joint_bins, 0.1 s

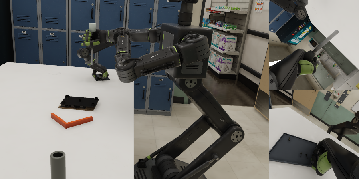R joints 80 52 -103 72 100 -107 -151, 391 -421 -1, -6 -16 -98, -99 13 4, 0, tips 18 36 106, 19 58 108, 6 44 74, -10 40 66, -22 39 60. L joints 68 -5 -70 103 -11 -90 -31, 531 -106 301, 91 42 -5, -41 90 15, 0, tips 35 -65 102, 20 -38 68, 6 -37 68, -10 -32 65, -21 -29 62. Torso joints 340. Base. Camera 553 1269 507, -22 -92 -31, -98 21 7

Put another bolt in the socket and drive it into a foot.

127 127 128 127 128 129 128 0 128 128 128 128 128 128 128 128 128 128 128 128 128 128 128 133 126 124 129 133 125 134 0 128 128 128 128 128 128 128 128 128 128 128 128 128 128 128 131 128 128 128
